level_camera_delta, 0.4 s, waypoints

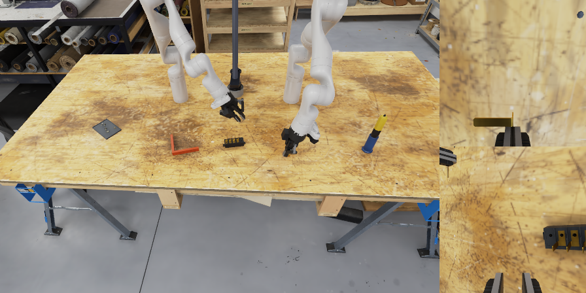R 47 803 947, 53 85 -5, -85 53 2, 18. L 244 867 773, -23 97 2, -5 1 -100, 0. Camera 965, -4 73 69, 100 5 0

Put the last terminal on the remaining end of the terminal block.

R501482503501504479500 L456482554524441523499
